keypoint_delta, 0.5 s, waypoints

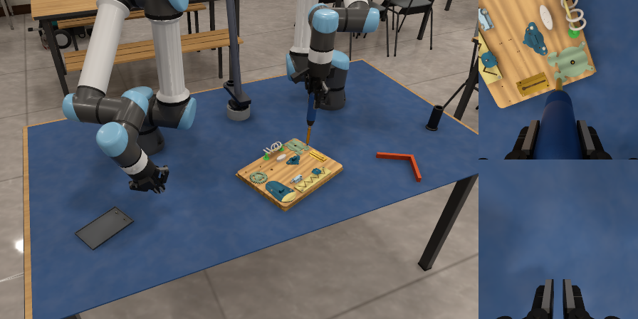R -245 832 896, 25 91 33, 91 -34 25, 8. L 262 693 1190, 0 100 0, -36 0 93, 32. Camera 925, 0 63 78, 100 -1 0

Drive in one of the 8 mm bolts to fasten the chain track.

R438504504493511400490521429 L500499500512500470488500530
